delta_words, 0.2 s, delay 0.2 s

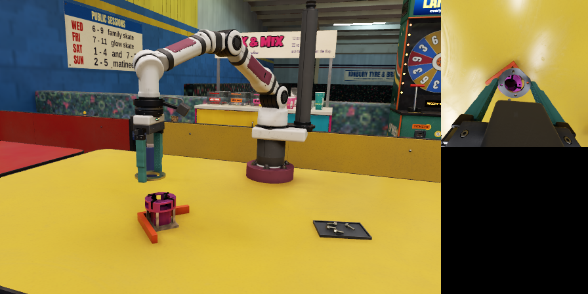R -161 217 746, 0 100 1, 25 -1 97, 72. Camera 340, 0 20 98, 100 -2 0

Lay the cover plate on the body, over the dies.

R right 1 down 19 near 9 tipnear 1 cw 1 close 7
